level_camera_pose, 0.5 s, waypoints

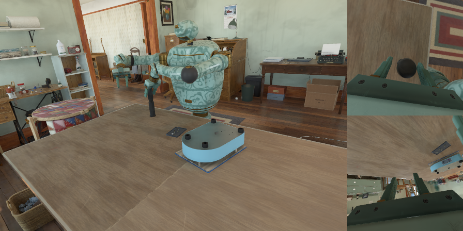R -351 273 1284, 13 71 -69, 98 0 18, 44. L -196 369 1379, -35 88 33, 69 0 72, 66. Base. Camera 535, -3 37 93, 100 8 0
R412568571513571431598500518044 L451592595465588533569500572066 B500500500

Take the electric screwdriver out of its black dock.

L451592595466588533569500572027
